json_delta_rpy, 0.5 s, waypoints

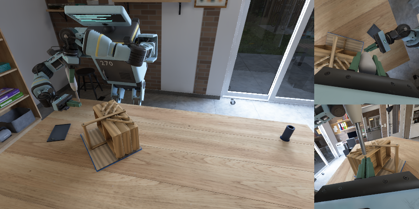R 519 -41 949, 0 100 -2, 100 0 0, 2. L 525 -36 1110, 18 -16 -97, -65 -76 1, 33. Base. Camera 1211 565 1468, -82 -18 -54, -21 98 0

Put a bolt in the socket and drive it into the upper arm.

{"right": {"position": {"x": -0.3, "y": -0.2, "z": 0.3}, "grip": 0.04}, "left": {"position": {"x": -0.7, "y": -0.3, "z": -14.0}, "rotation": {"roll": 0.5, "pitch": 0.4, "yaw": 0.1}, "grip": 0.00}, "base": {"forward": 0.0, "left": 0.1, "turn_left": 0.0}}
